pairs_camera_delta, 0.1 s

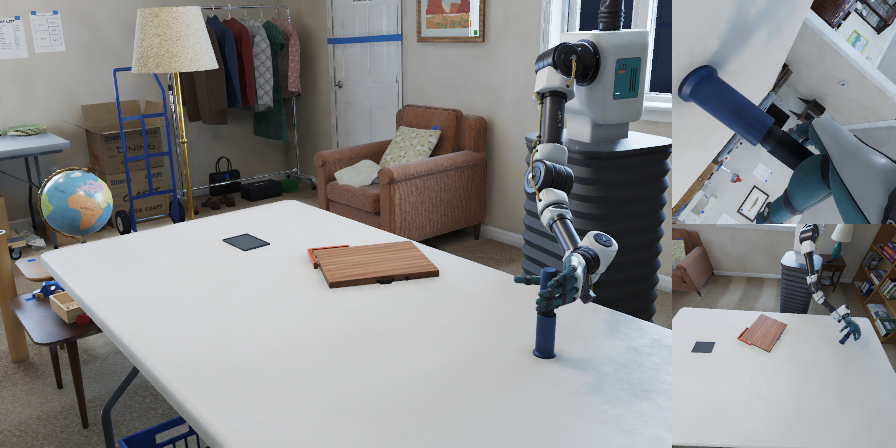R 399 140 1371, -99 14 -8, 13 37 -92, 96, tips 15 -12 123, 21 105 125, 4 106 125, -13 107 121, -28 105 102. Base. Camera 692, -4 -96 -29

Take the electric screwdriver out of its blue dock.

position x=-16 y=+1 z=-2 thumb thumb_x=+0 thumb_y=+1 thumb_z=+0 index index_x=+1 index_y=+1 index_z=+0 middle middle_x=+0 middle_y=+0 middle_z=+0 ring ring_x=+0 ring_y=+0 ring_z=+0 little little_x=+0 little_y=+0 little_z=+0 | base forward=+0 left=+0 turn_left=+0.0
